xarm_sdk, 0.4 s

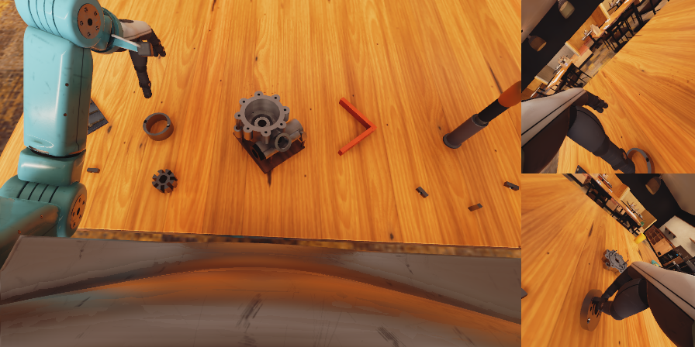R 367 -754 79, 0 0 -100, 92 -39 0, 0, tips 15 38 124, 16 56 125, 7 45 63. L 529 251 192, 0 1 -100, -100 0 0, 96, tips 15 12 123, 21 -106 124, 4 -106 125. Base. Head 3 66. Camera 122 2 593, 40 2 -92, 4 -100 0
right.set_servo_cartesian([366.8, -753.7, 78.8, 180.0, 0.0, 66.9])
right.set_gripper_position(0)
right.move_thumb(15.0, 38.4, 123.9)
right.move_index(16.1, 55.6, 125.4)
right.move_middle(6.6, 45.2, 62.9)
left.set_servo_cartesian([528.8, 251.5, 191.6, 179.8, 0.3, -90.2])
left.set_gripper_position(850)
left.move_thumb(15.2, 12.0, 123.1)
left.move_index(21.2, -105.7, 124.2)
left.move_middle(4.1, -106.2, 125.3)
base.move(0.0, 0.0, 0.0)
head.move(2.5, 66.4)

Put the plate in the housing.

right.set_servo_cartesian([365.5, -756.7, 89.6, 180.0, 0.1, 66.9])
right.move_thumb(18.0, 62.1, 113.1)
right.move_index(21.0, 31.9, 114.5)
right.move_middle(6.6, 45.2, 62.7)
left.set_servo_cartesian([528.7, 251.9, 191.4, 179.9, 0.3, -90.2])
